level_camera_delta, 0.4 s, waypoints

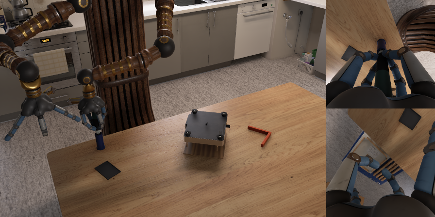R -535 773 1132, 0 100 1, 43 1 -90, 16, tips 0 -18 163, 146 0 157, 0 17 163, -144 0 160. L -387 929 1395, 2 100 0, -65 1 76, 21, tips 0 20 177, 13 -9 176, -14 -21 177, -25 13 176. Base. Camera 1832, -2 51 86, 100 4 0

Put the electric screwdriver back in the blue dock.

R500500500500500500501t500501500i500500500m500500500r497500497 L501505501500500500485t501480487i471508478m511535476r530489482 B500500500
